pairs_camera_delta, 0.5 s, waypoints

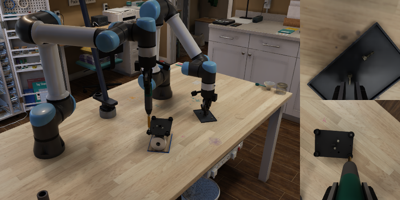R -8 -55 1266, 2 89 45, -10 45 -89, 35. L 327 67 1673, 2 90 44, 52 -39 76, 13. Camera 855, -2 -89 -45

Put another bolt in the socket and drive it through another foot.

R: position x=+0 y=+1 z=+0 rotation rx=-0.1 ry=+0.0 rz=+0.0 grip=-10 | L: position x=-1 y=+4 z=+1 rotation rx=+0.1 ry=+1.5 rz=+0.6
